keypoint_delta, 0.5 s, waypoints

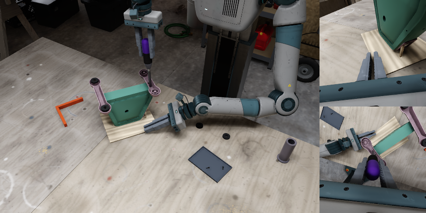R -47 635 940, 7 100 -5, -92 8 39, 33. L -51 955 840, -88 46 -10, -11 0 99, 8. Base. Camera 976, 0 70 72, 100 0 0

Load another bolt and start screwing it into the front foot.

R499502499489501505508498498 L500523501510518504511518495 B500500500
